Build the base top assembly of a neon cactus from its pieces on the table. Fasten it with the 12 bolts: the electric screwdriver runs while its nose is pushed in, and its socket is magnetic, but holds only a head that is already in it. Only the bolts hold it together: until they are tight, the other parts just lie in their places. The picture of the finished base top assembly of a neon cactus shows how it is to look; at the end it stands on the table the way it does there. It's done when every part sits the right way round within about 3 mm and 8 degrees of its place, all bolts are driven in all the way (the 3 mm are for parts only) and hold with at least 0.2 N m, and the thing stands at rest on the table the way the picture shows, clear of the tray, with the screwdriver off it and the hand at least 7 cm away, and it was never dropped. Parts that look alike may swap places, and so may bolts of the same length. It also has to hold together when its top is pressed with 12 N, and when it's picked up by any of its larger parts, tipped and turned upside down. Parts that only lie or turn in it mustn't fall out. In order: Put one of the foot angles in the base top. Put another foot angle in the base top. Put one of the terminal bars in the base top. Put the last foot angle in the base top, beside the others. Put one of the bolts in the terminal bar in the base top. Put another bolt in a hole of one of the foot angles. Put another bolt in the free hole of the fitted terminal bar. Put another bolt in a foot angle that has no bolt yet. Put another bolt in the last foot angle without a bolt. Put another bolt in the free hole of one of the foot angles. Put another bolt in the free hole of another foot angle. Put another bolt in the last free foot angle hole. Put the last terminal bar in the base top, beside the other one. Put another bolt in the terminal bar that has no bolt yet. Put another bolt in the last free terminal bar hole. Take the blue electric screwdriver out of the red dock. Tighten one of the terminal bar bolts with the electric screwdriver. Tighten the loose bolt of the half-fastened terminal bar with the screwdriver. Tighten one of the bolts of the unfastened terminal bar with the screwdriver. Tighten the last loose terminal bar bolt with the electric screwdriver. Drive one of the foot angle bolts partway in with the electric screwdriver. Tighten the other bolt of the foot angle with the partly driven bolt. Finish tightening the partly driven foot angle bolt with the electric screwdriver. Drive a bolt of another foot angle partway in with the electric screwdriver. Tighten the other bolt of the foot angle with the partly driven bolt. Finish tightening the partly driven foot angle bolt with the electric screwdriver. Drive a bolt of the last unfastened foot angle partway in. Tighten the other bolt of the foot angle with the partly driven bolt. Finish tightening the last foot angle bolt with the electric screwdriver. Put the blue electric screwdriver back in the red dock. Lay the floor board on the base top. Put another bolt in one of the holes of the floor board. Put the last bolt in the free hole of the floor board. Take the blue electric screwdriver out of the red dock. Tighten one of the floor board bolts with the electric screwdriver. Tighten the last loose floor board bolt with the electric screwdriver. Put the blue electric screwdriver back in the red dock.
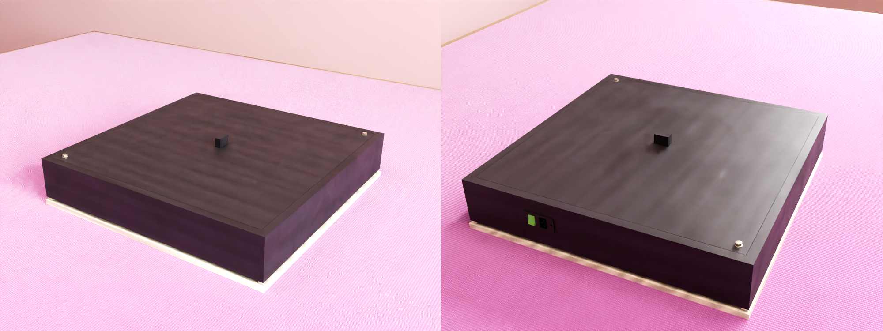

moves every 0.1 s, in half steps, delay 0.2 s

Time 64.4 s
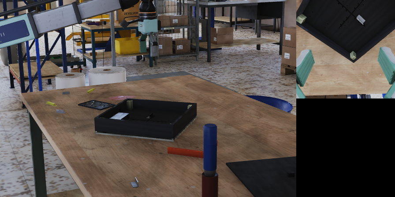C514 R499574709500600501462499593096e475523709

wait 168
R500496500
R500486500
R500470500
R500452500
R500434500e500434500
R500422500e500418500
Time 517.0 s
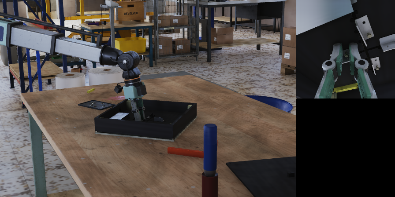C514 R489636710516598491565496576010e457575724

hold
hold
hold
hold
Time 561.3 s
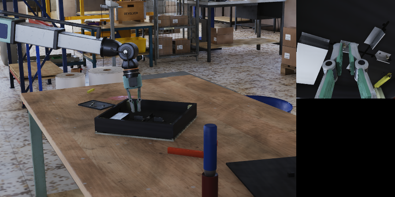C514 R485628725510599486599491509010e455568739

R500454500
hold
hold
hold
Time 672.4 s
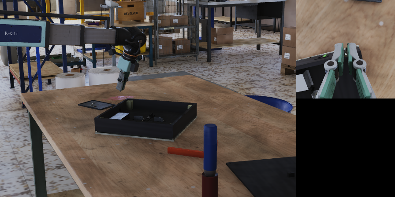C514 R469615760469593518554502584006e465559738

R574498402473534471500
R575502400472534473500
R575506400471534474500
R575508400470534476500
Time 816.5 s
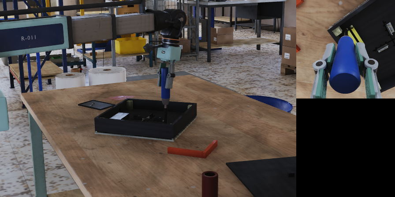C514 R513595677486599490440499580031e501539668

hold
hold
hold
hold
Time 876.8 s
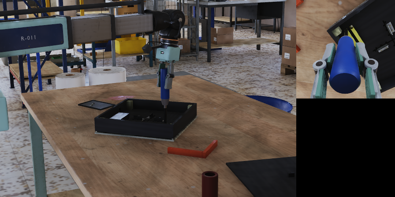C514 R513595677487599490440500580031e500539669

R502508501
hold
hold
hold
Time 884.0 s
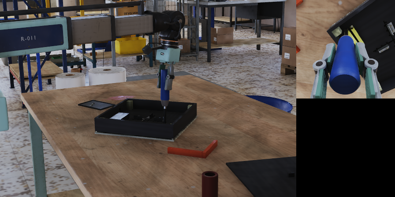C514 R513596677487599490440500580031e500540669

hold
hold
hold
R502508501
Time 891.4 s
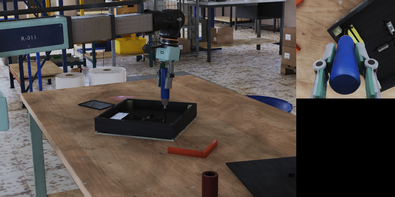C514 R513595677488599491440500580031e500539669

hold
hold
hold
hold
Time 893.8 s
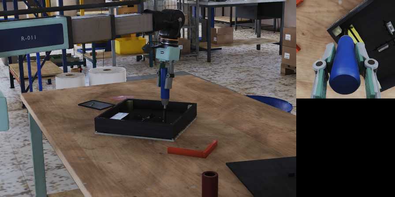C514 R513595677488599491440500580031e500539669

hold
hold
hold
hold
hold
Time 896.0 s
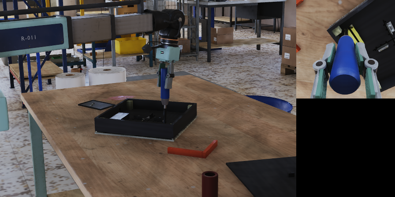C514 R513595677488599491440500580031e500539668

hold
hold
hold
hold
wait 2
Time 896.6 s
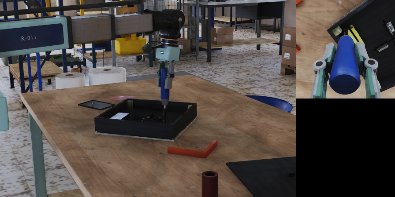C514 R513595677488599491440500580031e500539669

hold
hold
hold
hold
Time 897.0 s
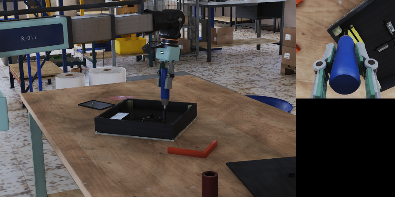C514 R513595677488599491440500580031e500539668

hold
hold
hold
hold
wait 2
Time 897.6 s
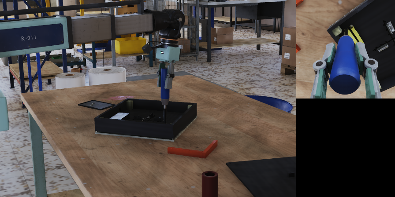C514 R513595677488599491440500580031e500539668

hold
R500496500
R503496499
R505496498
R507498499
hold
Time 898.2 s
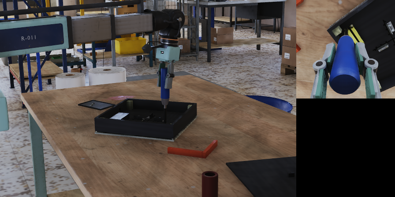C514 R513595677488599490440500580031e500539669

R505498498
hold
hold
R500500500
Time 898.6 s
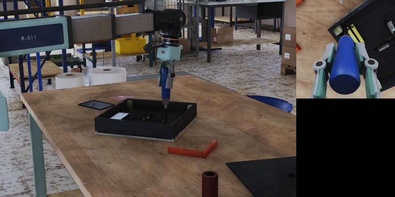C514 R514595677487599490440500580031e501539669

R497498501
R496498502
hold
hold
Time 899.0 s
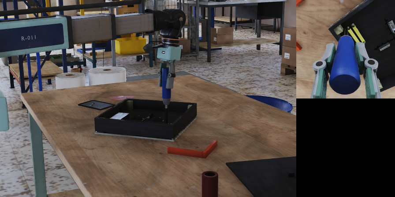C514 R514595677488599490440501580031e500539669

hold
hold
hold
hold
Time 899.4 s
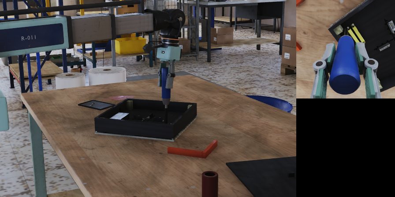C514 R514595677488599490440501580031e500539669

hold
hold
hold
hold
hold
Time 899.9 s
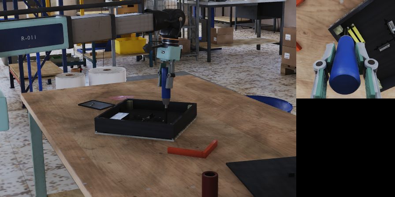C514 R514595677488599490440501580031e500539669

hold
hold
hold
hold
hold
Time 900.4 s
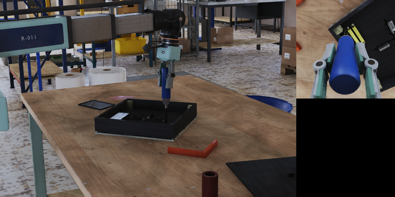C514 R514595677488599490440501580031e500539669

hold
hold
hold
hold
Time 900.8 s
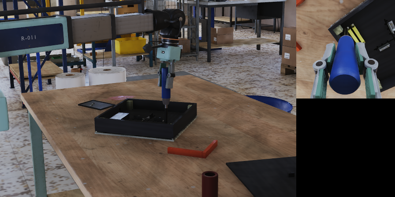C514 R514595677488599490440501580031e500539669

hold
hold
hold
hold
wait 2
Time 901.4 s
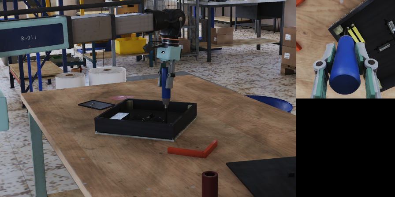C514 R514595677488599490440501580031e500539669

hold
hold
hold
hold
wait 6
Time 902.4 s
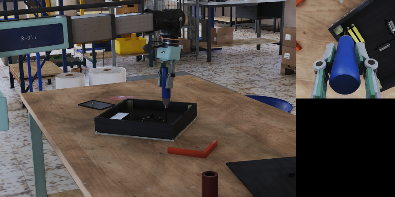C514 R514595677488599490440501580031e500539669

hold
hold
hold
hold
hold
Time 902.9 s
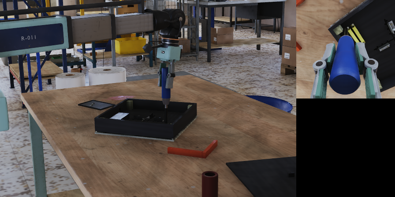C514 R514595677488599490440501580031e500539669

hold
hold
hold
hold
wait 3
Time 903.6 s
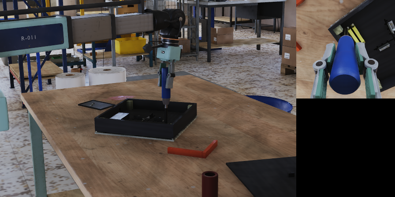C514 R514595677488599490440501580031e500539669

hold
hold
hold
hold
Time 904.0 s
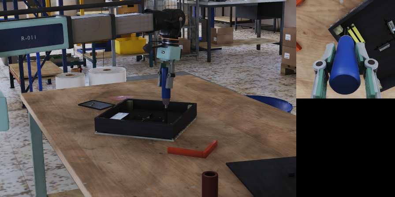C514 R514595677488599490440501580031e500539669

hold
hold
hold
hold
hold
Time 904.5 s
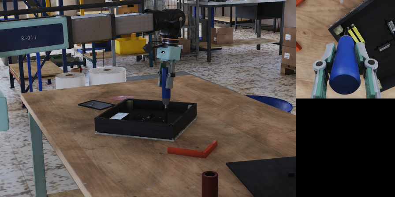C514 R514595677488599490440501580031e500539669

hold
hold
hold
hold
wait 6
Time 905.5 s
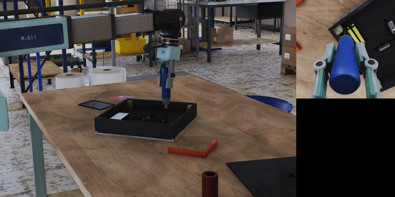C514 R514595677488599490440501580031e500539669

hold
hold
hold
hold
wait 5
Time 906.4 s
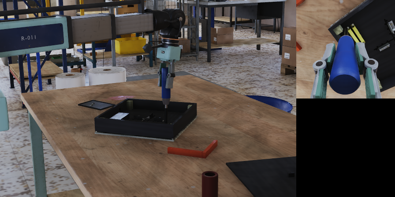C514 R514595677488599490440501580031e500539669

hold
hold
hold
hold
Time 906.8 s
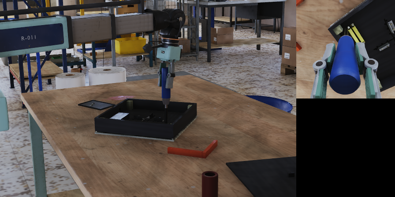C514 R514595677488599490440501580031e500539669

hold
hold
hold
hold
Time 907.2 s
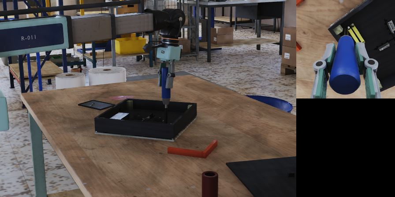C514 R514595677488599490440501580031e500539669

hold
hold
hold
R498496499
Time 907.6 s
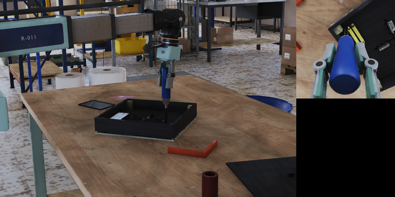C514 R514595677488599490440501580031e500539669

R498494499
R500490500
R499488502503498499500
R498486508504498498500
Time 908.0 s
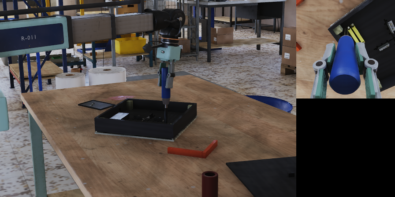C514 R513594677488599490440501580031e500539669

R496490516506498497500
R499492527
R502498533
R504500537
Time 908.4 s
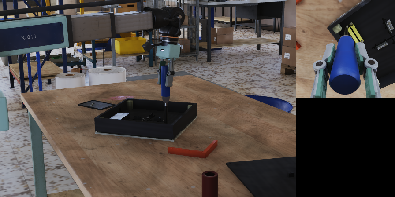C514 R513593678489599492440500580031e499537669

R504502534500500500500
R503502527
R502502517
R501502510
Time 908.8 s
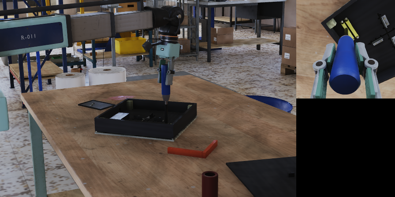C514 R514593683490599493439499580031e500537673

hold
hold
R500500500
hold
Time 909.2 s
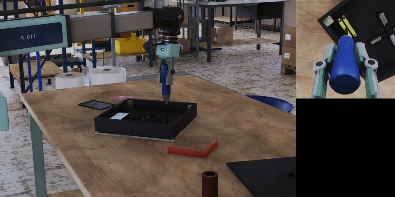C514 R514593685490599493439499580031e500538675

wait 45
R501500498
hold
R501502498
hold
R501500498
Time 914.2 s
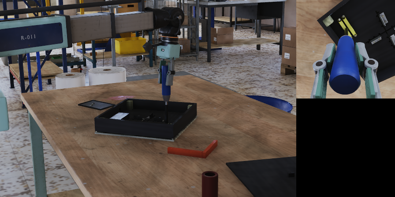C514 R514594685490599493439499580031e500538675

R503500499
R504500498
R505498498
hold
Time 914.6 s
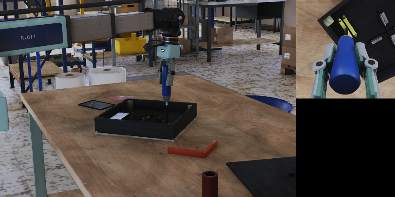C514 R514594685490599493439499580031e500538675

R505500498
R504500500
R504500500
R504500500
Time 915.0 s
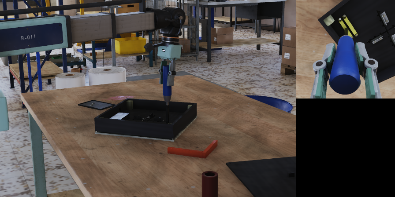C514 R515594685490599493439499580031e501538674

R505500498
hold
R505502498
R504502500
